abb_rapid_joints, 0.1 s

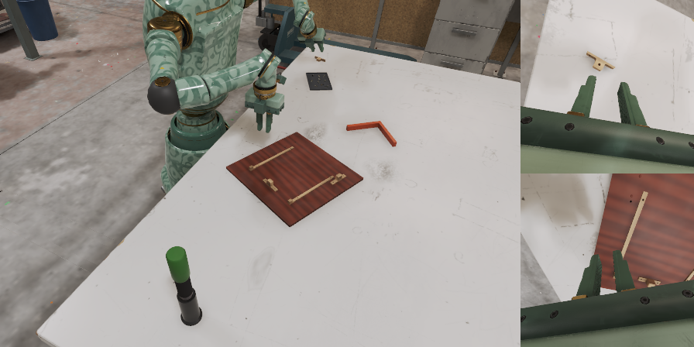R joints 94 59 -80 119 124 -115 6, 461 -260 111, 0 -1 -100, 100 4 0, 18. L joints 118 78 -125 136 93 -123 16, 395 442 79, 16 58 -80, 98 -3 18, 32. Torso joints 213. Base. Camera 868 -1129 792, -32 66 -68, 90 44 0
T_ROB_R: MoveAbsJ [94.2,58.6,-80.3,119.1,124.4,-115.1,6.0], vmax, fine, tool0;
T_ROB_R: g_MoveTo 17.9;
T_ROB_L: MoveAbsJ [118.3,78.2,-125.2,136.2,92.9,-123.4,15.6], vmax, fine, tool0;
T_ROB_L: g_MoveTo 32.1;
Set_torso [212.6];
Set_base [0.0,0.0,0.0];

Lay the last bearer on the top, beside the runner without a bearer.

T_ROB_R: MoveAbsJ [97.8,60.4,-84.1,121.1,124.7,-112.7,30.3], vmax, fine, tool0;
T_ROB_L: MoveAbsJ [111.0,79.6,-123.1,135.6,86.1,-126.1,6.0], vmax, fine, tool0;
